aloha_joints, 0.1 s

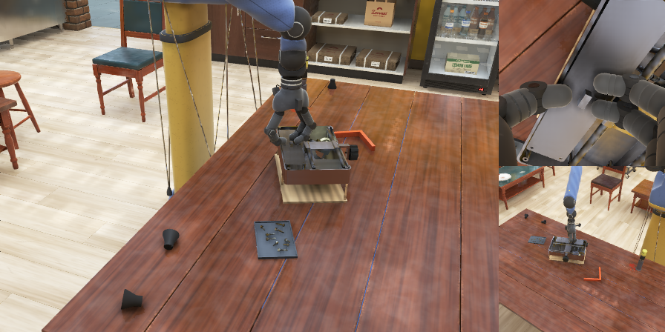R joints 75 82 -108 103 -58 -11 61, 519 -664 115, 1 -1 -100, 67 74 0, 20, tips 0 -21 158, 15 21 160, -15 21 160. Torso joints 899. Base. Camera 843 -1935 757, -29 82 -48, 94 34 1
[1.316, 1.433, -1.893, 1.805, -1.009, -0.186, 1.068, 0.13, 0.000, -0.021, 0.158, 0.015, 0.021, 0.160, -0.015, 0.021, 0.160, 0.899, 0.000, 0.000, 0.000]

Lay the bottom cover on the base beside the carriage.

[1.316, 1.427, -1.890, 1.799, -1.021, -0.170, 1.089, 0.06, 0.000, -0.015, 0.155, 0.015, 0.017, 0.158, -0.015, 0.016, 0.158, 0.899, 0.000, 0.000, 0.000]
